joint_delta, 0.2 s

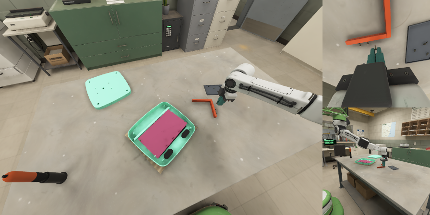R joints 78 70 -105 93 69 -77 -49, 770 -317 806, 0 0 -100, 93 -36 0, 6. Torso joints 454. Base. Head -20 56. Camera 509 171 1363, 52 -19 -83, -34 -94 0

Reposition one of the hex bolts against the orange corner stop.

R498496498495497503499494 B500500500
